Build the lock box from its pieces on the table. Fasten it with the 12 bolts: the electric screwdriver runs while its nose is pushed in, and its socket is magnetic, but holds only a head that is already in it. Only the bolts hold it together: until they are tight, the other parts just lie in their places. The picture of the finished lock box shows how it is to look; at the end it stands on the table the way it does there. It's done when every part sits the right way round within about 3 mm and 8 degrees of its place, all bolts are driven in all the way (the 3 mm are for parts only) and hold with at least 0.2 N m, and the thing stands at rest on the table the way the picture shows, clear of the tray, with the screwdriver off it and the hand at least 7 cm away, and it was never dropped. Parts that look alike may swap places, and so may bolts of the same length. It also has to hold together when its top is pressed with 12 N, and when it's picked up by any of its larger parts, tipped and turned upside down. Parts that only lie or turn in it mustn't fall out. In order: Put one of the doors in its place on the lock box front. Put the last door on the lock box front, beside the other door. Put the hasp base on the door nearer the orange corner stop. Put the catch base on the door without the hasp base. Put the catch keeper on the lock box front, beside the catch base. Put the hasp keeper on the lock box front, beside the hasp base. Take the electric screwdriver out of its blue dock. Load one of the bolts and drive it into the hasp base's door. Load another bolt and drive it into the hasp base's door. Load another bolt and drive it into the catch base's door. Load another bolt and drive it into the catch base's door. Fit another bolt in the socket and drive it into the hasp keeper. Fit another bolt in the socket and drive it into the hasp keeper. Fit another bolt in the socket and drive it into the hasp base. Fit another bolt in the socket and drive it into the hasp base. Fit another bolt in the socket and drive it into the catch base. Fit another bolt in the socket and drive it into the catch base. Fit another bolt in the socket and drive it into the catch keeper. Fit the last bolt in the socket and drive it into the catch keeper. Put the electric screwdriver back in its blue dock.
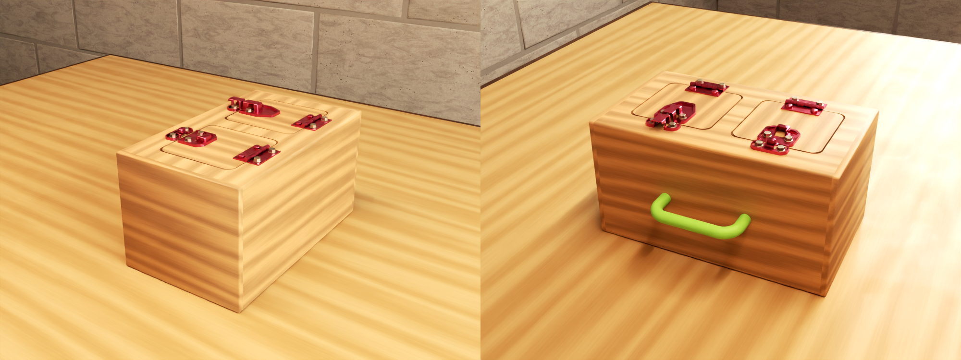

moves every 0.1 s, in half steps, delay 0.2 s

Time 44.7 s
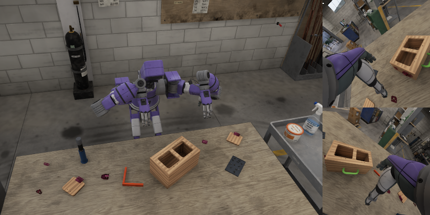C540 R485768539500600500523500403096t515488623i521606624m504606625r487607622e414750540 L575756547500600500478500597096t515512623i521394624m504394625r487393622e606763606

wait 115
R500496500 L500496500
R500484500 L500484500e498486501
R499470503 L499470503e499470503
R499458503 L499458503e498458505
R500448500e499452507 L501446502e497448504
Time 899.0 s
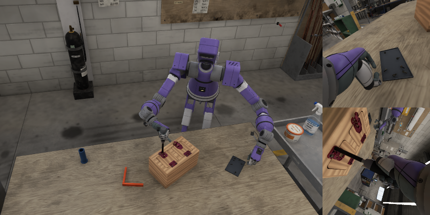C540 R512774490503532405600506506000t565596578i521530572m505527561r488524558e504780598 L660839510474596508533501594007t517469606i518437608m507457574r490460566e694789601

hold
R499512498
hold
hold
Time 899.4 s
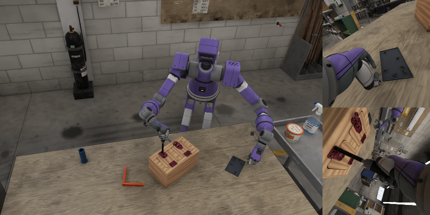C540 R512774490503532405600506506000t565596578i521530572m505527561r488524558e504780598 L660839510474596508533501594007t517469606i518437608m507457574r490460566e694789601

hold
hold
hold
hold
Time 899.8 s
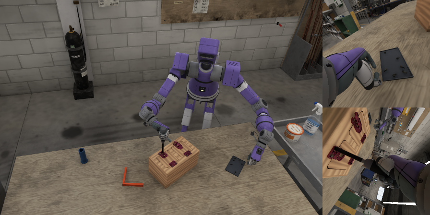C540 R512774490503532405600506505000t565596578i521530572m505527561r488524558e504780598 L660839510474596508533501594007t517469606i518437608m507457574r490460566e694789601

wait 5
R501512497
hold
hold
R499508498498498501500i500500495m500503498r500503495
R499502498i500499496
R500496500500500500500r501502495
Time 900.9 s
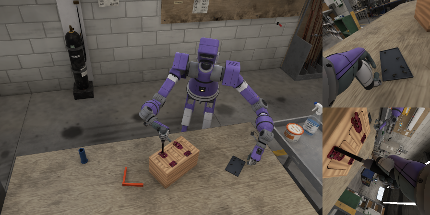C540 R512774490504532405600507506000t565596578i521530572m505527561r488524558e504779598 L660839510474596508533501594007t517469606i518437608m507457574r490460566e694789601

R498488501m500502498r501502496
R498476501i501500496
R499462503
R502464504
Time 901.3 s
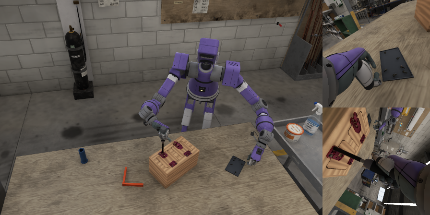C540 R512772490504532405600507506000t565596578i521530573m506527561r489524558e504778598 L659839510474596508533501594007t517469606i518437608m507457574r490460566e694789601

R503478501i500500496
R500490500m499502498
hold
R500498500
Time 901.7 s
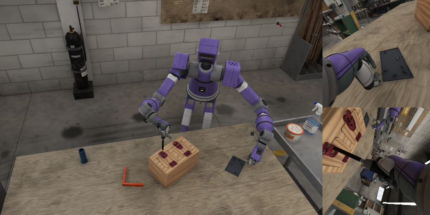C540 R512766491503532405600507506000t565596578i521530573m506527561r489524558e503776597 L660839510474596508533501594007t517469606i518437608m507457574r490460566e694789601

hold
hold
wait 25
L496504500
L489508501
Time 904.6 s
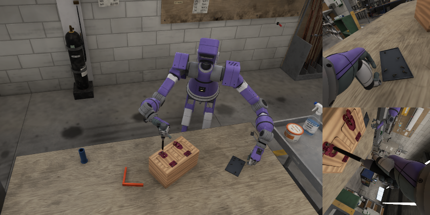C540 R512766491504532405600507506000t565596578i521530573m506527562r489524558e503776597 L660839510474596508533501594007t517469606i518437608m507457574r490460566e694789601

L481516502
L472522502
L472526502
L478524501
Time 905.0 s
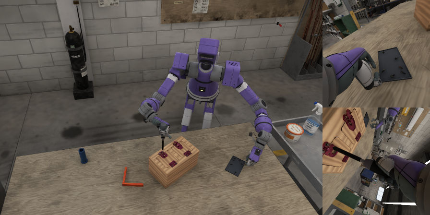C540 R512766491503532405600507506000t565596578i521530573m506527562r489524558e503776597 L656842510474596508533501594007t517469606i518437608m507457574r490460566e692791601

L487520501
L496516500
L500512500
L500506500
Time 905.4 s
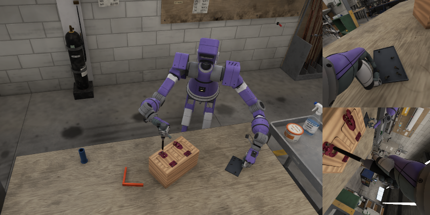C540 R512766491503532405600507506000t565596578i521530573m506527562r489524558e503776597 L653847510474596508533501594007t517469606i518437608m507457574r490460566e690793601

hold
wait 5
L500502500
L500504500
hold
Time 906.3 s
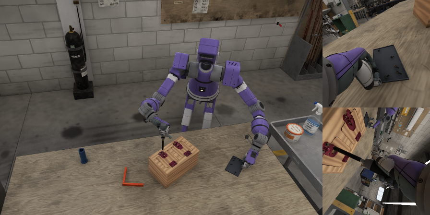C540 R512766491504532405600507506000t565596578i521530573m506527562r489524558e503776597 L653847510474596508533501594007t517469606i518437608m507457574r490460566e689793601

L500504500
hold
Li500500501
hold
Li500499501
hold
Li499499501
hold
Li499499501
hold
Li499498501
hold
L501504502t500497500i500501501
L501506502t500498499i500502499r500500499
L501508502t501496499i501504499m500500497r500500497
L501508502
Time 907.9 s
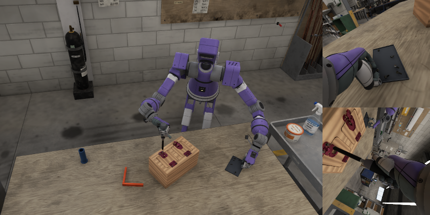C540 R512766491504532405600507506000t565596578i521530573m506527562r489524558e503776597 L652848510474596508533501594006t517468606i518438608m507457574r490460566e689794601

Lm500500497r500500497
Lt500498499i500503499m500500497r500500497
Lm500500497
Li500503499m500500497r500500497
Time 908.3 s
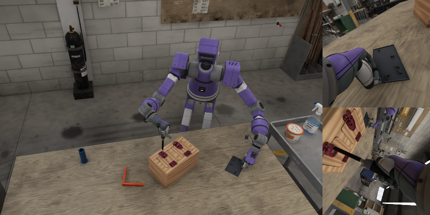C540 R512766491504532405600507506000t565596578i521530573m506527562r489524558e503776597 L652848510474596508533502594001t518465605i519441607m507456570r490460562e689794601

Lt500499500m500500497r500500497
Lt500499500m500500497
L500500500500500500500i500502500m500500497r500499498
Lt500499500i500502500m500499498
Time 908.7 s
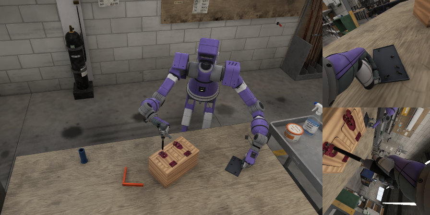C540 R512766491504532405600507506000t565596578i521530573m506527562r489524558e503776597 L652848510474596508533502594000t518463604i519442606m507456566r490460558e689794601

Lt500498500i500502500m500499498r500499499
Li500502500r500499499
Lt500498500r500499499
Li500502500
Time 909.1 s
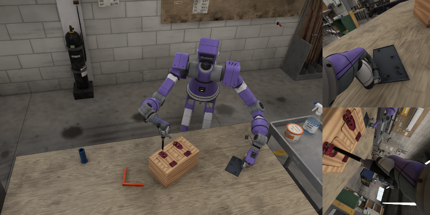C540 R512766491504532405600507506000t565596578i521530573m506527562r489524558e503776597 L652848510474596507533502594000t518462605i519444606m507455564r490458557e689794601

hold
L500502500t500498500i500502500
Lm500500501r500500501
hold
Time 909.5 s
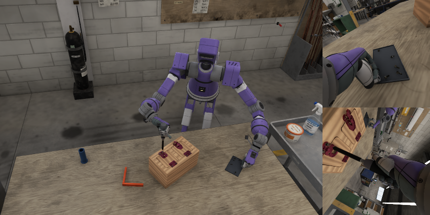C540 R512766491504532405600507506000t565596578i521530573m506527562r489524558e503776597 L652848510474596507533502594000t518461605i519446606m507455563r490458556e689794601

hold
Lt500498499i500502500
hold
hold
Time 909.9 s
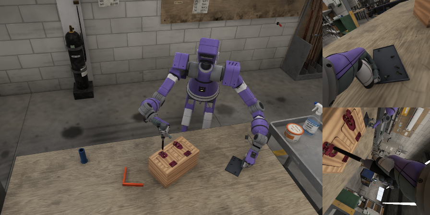C540 R512766491504532405600507506000t565596578i521530573m506527562r489524558e503776597 L652848510474596507533502594000t518461605i519446606m507456564r490458557e689794601

Lt500497499
hold
hold
hold
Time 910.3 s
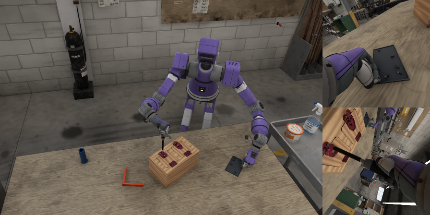C540 R512766491504532405600507506000t565596578i521530573m506527562r489524558e503776597 L652848510474596507533502594000t518461605i519447606m507455564r490458557e689794601

L500504500
Lm500500501
hold
L501500502
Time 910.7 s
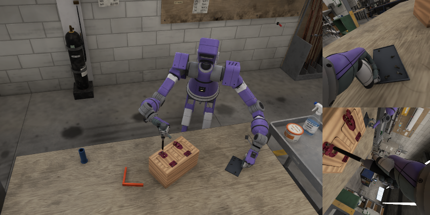C540 R512766491504532405600507506000t565596578i521530573m506527562r489524558e503776597 L652848510474596507533502594000t518461605i519447606m507456564r490458557e689794600

L499496503
L498490501
L499484498t500498499i500502499
L502484499m500500499
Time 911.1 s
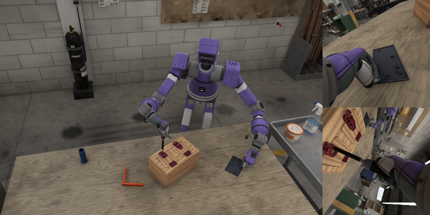C540 R512766491504532405600507506000t565596578i521530573m506527562r489524558e503776597 L652847510474596508533502594000t518459605i519447607m507456565r490458557e690793601

L501504502t500498499
Li500502499r500499499
hold
Lm500500499
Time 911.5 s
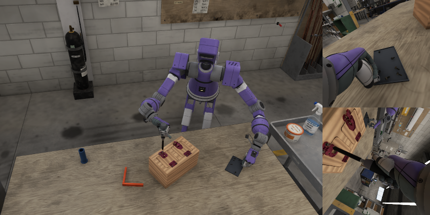C540 R512766491504532405600507506000t565596578i521530573m506527562r489524558e503776597 L652847510474596508533502594000t518459605i519447606m507456564r490458557e690793601

hold
L500500500
hold
Lt501500500i500499500m500500502r500501502
Lt500505502i499495501m500501505r500502506
Lt500509501i499491501m499500507r500501507
Li499492501m499500505r500501506
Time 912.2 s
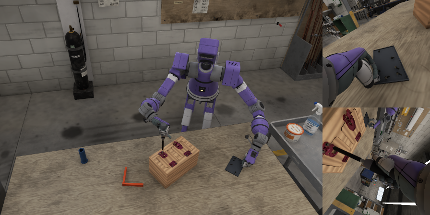C540 R512766491504532405600507506000t565596578i521530573m506527562r489524558e503776597 L652846510474596508533502594000t518460605i519446607m507456565r490458559e690793601

Lr500501505
Lm500500502
Lm500500502
Lm500500502
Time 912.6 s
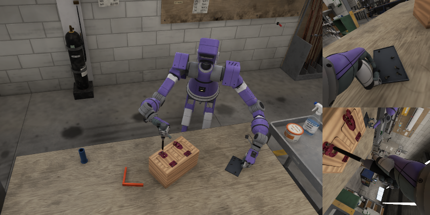C540 R512766491504532405600507506000t565596578i521530573m506527562r489524558e503776597 L652846510474596508533502594006t518468606i518438608m506456571r490460566e690793601

L500496500m500500502
L500490500m500500502
L506484499m500500502
L515478500
L526474499
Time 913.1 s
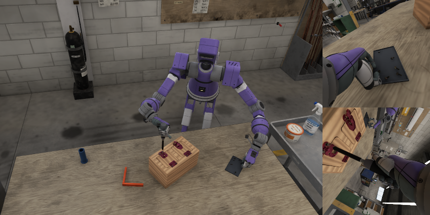C540 R512766491504532405600507506000t565596578i521530573m506527562r489524558e503776597 L652845510474596508533502594006t518468606i518438608m506456573r490460566e690792601

L530476499
L527484501
L520490500
L509494500
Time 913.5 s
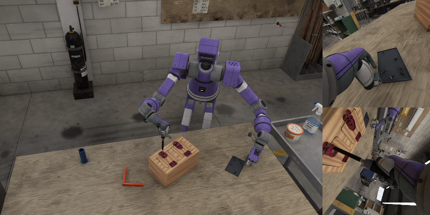C540 R512766491504532405600507506000t565596578i521530573m506527562r489524558e503776597 L658840510474596507533502594006t518468606i518438608m506456574r490460566e693789601

hold
hold
L502500499
hold
L500500500
